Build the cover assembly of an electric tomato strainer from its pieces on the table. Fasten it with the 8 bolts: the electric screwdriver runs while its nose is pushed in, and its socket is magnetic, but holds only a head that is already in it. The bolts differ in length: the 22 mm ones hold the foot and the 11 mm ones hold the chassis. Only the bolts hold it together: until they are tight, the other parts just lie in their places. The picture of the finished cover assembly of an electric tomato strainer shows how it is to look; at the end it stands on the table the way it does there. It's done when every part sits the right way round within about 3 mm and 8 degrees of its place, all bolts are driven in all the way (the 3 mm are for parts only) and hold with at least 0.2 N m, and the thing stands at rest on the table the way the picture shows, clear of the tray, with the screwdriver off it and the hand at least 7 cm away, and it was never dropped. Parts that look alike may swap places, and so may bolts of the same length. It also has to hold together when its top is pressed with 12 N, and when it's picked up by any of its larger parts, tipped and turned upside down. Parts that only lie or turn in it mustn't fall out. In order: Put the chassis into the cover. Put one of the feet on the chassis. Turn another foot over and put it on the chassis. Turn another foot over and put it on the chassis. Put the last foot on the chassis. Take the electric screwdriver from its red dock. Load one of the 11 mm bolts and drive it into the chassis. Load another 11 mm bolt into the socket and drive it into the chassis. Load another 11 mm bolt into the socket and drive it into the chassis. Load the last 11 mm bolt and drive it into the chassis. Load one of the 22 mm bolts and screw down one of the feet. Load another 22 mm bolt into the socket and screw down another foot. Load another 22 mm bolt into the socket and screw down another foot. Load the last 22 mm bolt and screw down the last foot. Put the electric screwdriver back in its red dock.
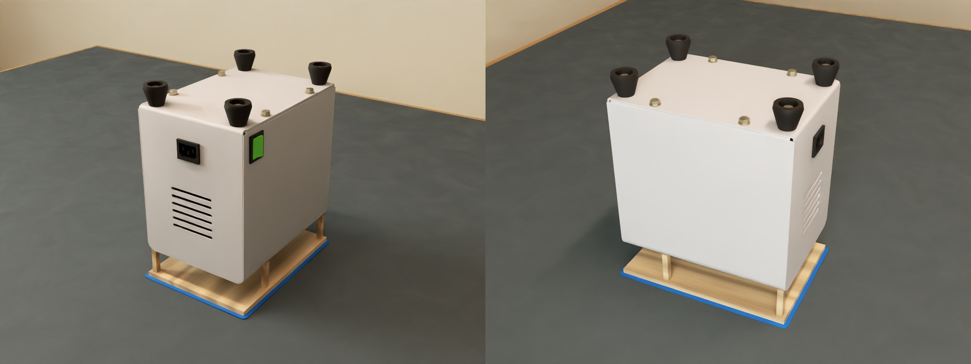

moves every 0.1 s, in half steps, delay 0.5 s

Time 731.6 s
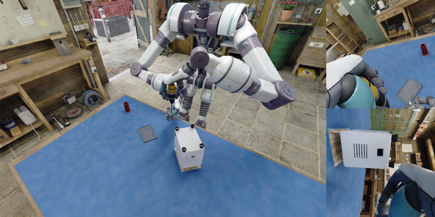C540 R495670429420542458535476410000t525550633i528567635m509555584e442642550 L505621422496600501600504500026t522467653i533423654m508418654e634617403

R510488495502486513500e485478489
R505496497502492507500
hold
hold
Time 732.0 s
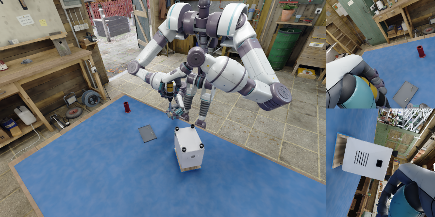C540 R501665427423525441558489419000t525550633i528567635m509555584e436635547 L504624428496600501600504500026t522467653i533423654m508418654e632619404

hold
hold
hold
hold
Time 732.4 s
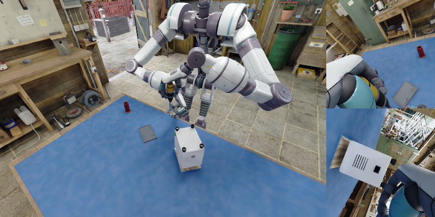C540 R503663426426519435565495424000t525550633i528567635m509555584e434633545 L504624428496600501600504500026t522467653i533423654m508418654e632619404

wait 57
L500500500500504500500
L500504500500512500500
L501508498499518502500
L501510498499518502500
L502508501500518500500
L502508501500518500500
L502508501500520500500
